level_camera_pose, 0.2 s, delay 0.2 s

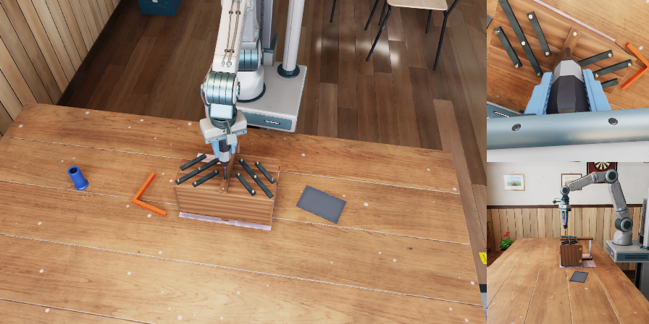R -48 844 679, -1 100 0, -94 -1 -35, 34. Base. Camera 1937, 0 80 60, 100 0 0
R488711420499600500406499465034 B500500500

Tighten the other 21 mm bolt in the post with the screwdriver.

R488712420499600500406499465024
